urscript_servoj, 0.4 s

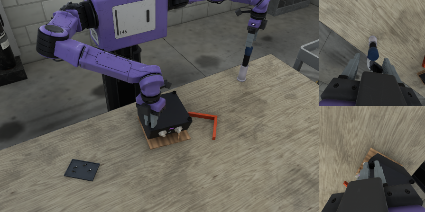R joints 105 32 65 91 -51 -87 138, 536 -133 154, -1 0 -100, -86 -52 0, 16. L joints 123 109 70 116 -45 -133 88, 342 510 227, 0 -1 -100, 52 -86 1, 62. Torso joints 742. Base. Camera 1193 -460 919, -64 35 -68, 48 88 1
servoj([1.8293, 0.5592, 1.1353, 1.5830, -0.8952, -1.5261, 2.4157]) # right
rq_move(212) # right
servoj([2.1527, 1.9101, 1.2212, 2.0320, -0.7902, -2.3190, 1.5434]) # left
rq_move(87) # left
set_torso([0.742])
set_base([0.000, 0.000, 0.0000])

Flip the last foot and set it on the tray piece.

servoj([1.8015, 0.5448, 1.1183, 1.5767, -0.9301, -1.4829, 2.4090]) # right
rq_move(255) # right
